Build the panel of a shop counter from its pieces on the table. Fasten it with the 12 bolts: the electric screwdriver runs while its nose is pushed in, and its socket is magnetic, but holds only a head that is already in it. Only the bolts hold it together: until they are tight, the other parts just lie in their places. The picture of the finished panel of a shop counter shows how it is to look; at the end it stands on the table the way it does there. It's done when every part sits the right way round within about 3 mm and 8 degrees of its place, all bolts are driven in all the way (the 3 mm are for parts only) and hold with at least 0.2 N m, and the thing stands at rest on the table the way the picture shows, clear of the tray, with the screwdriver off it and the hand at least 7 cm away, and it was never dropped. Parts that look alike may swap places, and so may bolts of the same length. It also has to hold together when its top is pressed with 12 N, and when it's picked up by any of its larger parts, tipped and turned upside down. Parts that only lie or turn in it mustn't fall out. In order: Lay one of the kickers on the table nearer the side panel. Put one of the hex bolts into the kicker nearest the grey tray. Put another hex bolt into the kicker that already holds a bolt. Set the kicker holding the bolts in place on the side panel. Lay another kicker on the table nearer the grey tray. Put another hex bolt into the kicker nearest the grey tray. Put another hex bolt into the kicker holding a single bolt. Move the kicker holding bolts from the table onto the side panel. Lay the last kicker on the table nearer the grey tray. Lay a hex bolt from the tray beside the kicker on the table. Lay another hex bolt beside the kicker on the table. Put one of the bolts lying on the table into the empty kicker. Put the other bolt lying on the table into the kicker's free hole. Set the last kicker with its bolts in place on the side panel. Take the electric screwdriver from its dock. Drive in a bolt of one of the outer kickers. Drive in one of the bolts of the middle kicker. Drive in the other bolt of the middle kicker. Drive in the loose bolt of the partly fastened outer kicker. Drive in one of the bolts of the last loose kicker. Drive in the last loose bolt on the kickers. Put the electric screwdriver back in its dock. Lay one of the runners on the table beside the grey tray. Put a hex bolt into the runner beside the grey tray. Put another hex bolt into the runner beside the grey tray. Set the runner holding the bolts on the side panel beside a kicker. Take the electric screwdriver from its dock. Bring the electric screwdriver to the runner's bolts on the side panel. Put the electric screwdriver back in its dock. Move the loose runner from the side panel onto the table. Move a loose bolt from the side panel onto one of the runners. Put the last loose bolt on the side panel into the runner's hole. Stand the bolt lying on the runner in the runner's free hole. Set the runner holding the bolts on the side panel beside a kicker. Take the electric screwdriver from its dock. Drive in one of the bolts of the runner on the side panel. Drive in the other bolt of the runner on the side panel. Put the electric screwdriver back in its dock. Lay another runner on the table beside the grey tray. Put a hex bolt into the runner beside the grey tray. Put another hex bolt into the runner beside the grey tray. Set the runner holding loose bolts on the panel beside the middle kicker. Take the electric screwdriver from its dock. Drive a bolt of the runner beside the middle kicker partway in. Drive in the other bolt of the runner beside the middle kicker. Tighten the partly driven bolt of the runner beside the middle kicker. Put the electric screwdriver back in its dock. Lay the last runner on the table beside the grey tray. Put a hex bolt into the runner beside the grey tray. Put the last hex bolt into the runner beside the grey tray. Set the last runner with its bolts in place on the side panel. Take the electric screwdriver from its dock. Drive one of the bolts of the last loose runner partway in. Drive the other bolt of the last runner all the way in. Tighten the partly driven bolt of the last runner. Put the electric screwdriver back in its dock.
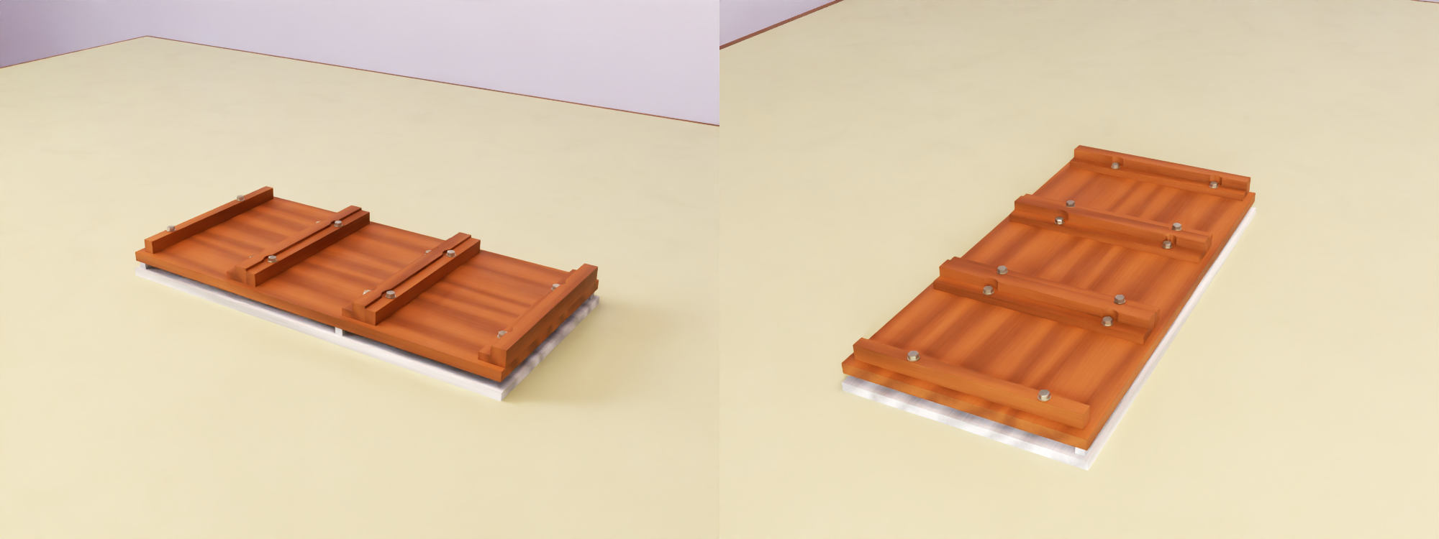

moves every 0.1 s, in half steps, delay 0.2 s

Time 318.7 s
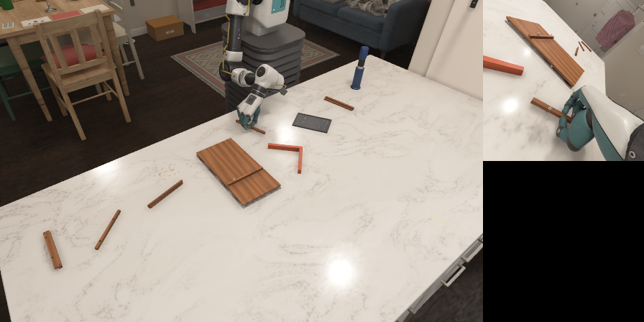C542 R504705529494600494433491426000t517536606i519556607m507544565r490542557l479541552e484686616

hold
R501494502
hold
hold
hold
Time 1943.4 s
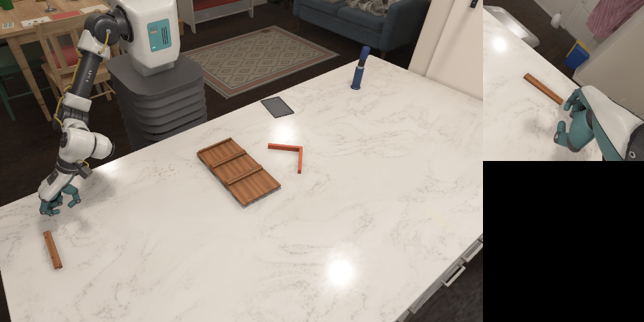C542 R367692409500600500421500439012t517528606i517566608m506543574r490540566l479539560e348668492

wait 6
R499498503
R494504505
R487514506500502500500
R482524508500504500500
R480528509
R482524508500502500500
R485516507500502500500
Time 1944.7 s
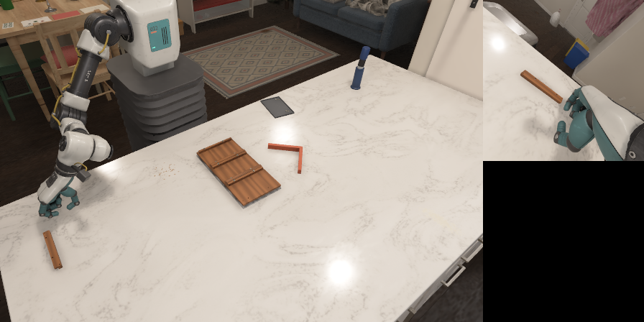C542 R364697410500600500420500440012t517528606i517566608m506543574r490540566l479539560e344668494

R494506505
R497500504
hold
R501496502
hold
hold
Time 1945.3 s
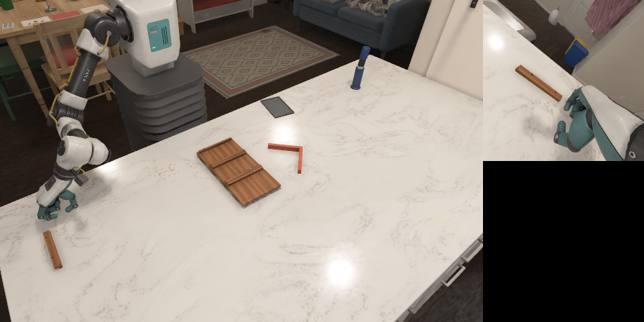C542 R362699410500600501419500441012t517528606i517566608m506543574r490540566l479539560e342667495

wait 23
R501498497t499491502i499508500
R502500481t498489502i499510500
R504502461
R506508431500502500500t500497498
R510514412499502498500
R511518409499502498500
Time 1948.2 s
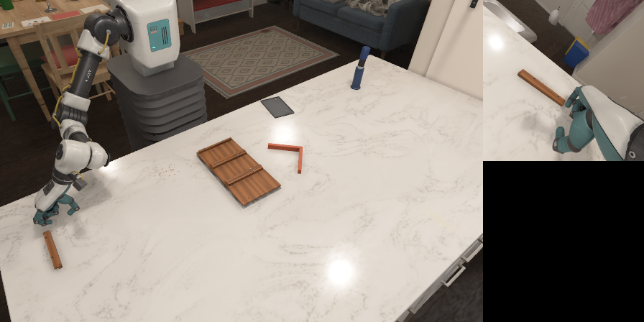C542 R362701400501600501419501442027t516517607i516576608m506543574r490540566l479539560e350668491

R508520428
R504522456
R500522480
R500516496
R500510500
